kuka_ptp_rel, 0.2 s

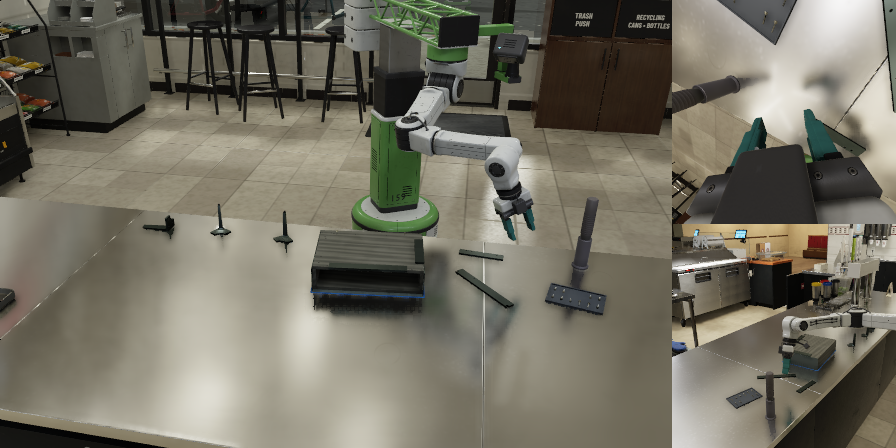R joints 47 80 -85 87 93 -78 38, 946 -39 127, 9 35 -93, 1 -94 -35, 54. Torso joints 350. Base. Camera 2322 -1020 965, -85 26 -45, 30 95 -1

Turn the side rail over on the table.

PTP_REL {A1 4.63, A2 -2.95, A3 -0.62, A4 2.64, A5 -0.42, A6 2.82, A7 10.42}
GRIP(53.9)
SET_torso({t1 5.4})
